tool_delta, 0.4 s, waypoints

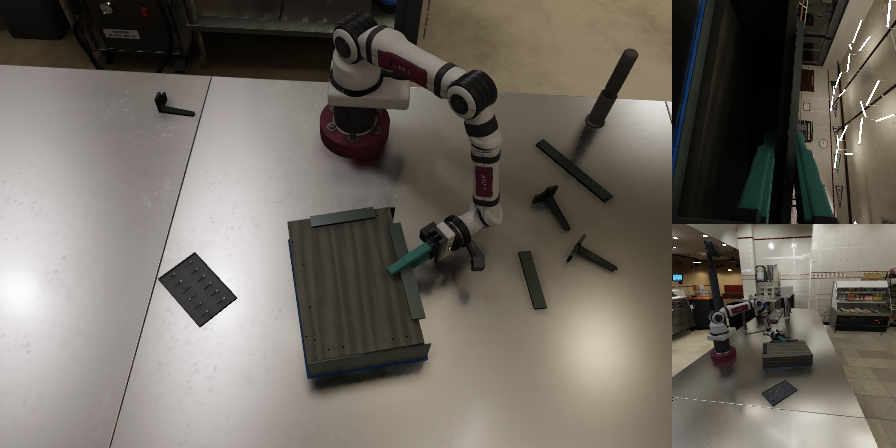R 110 1027 545, -82 2 -57, -3 -100 0, 15. Camera 1108, 0 84 54, 100 0 0

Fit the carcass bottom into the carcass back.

R499515499496498498485
